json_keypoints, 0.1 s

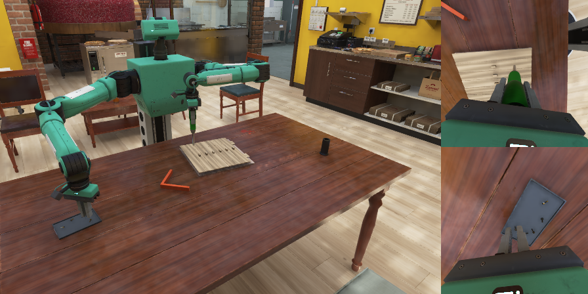R 628 -592 48, 0 0 -100, -71 -70 0, 12. L 351 18 190, 0 0 -100, -91 42 0, 37. Base. Camera 1598 -678 747, -73 51 -45, 57 82 1
{"right": {"points": [628.8, -592.8, 168.1, 639.5, -581.3, 48.1, 617.0, -603.5, 48.2]}, "left": {"points": [350.6, 18.3, 310.3, 324.8, 29.7, 190.3, 376.7, 6.0, 190.4]}, "base": [0.0, 0.0, 0.000]}

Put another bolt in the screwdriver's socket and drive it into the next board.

{"right": {"points": [628.8, -592.8, 168.2, 639.4, -581.3, 48.2, 616.9, -603.5, 48.2]}, "left": {"points": [350.7, 19.4, 309.7, 341.9, 23.2, 189.6, 360.1, 14.9, 189.7]}, "base": [0.1, -0.2, 0.000]}
